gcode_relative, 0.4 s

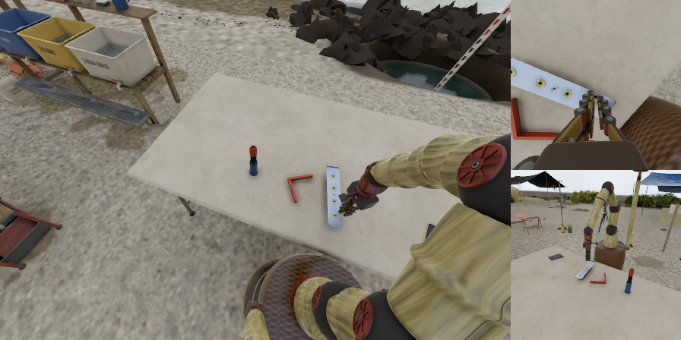R 377 -126 99, -5 -2 -100, -90 -44 5, 6. Base. Camera 42 201 869, 52 8 -85, 16 -99 0

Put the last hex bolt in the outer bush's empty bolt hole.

G91 G1 X-2.5 Y33.6 Z-14.8 A1.0 B-2.8 C-6.7 S0.4
